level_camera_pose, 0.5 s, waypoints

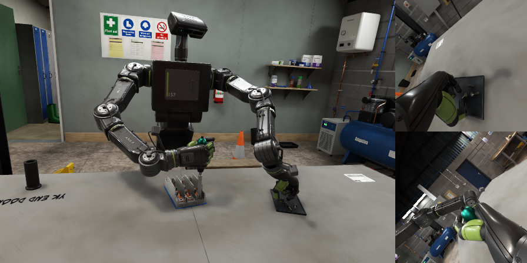R 62 244 783, 58 -9 81, 80 -14 -58, 0, tips 35 64 103, 20 38 68, 6 37 68, -9 32 64, -22 31 61. L 331 431 739, -1 100 1, -91 0 -42, 7, tips 17 -31 106, 18 -63 108, 7 -43 74, -10 -40 66, -21 -39 60. Base. Camera 441, 2 25 97, 100 -6 0
R516561446558491581580486442000t500500500i500500500m500500500r500500500l500500500 L583608435499600501409500458007t500500500i500500500m500500500r500500500l500500500 B500500500

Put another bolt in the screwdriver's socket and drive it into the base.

R515561446558491581580486442000t499501500i500508487m499508487r498511490l500509488 L583610435499600501409500458007r500499500
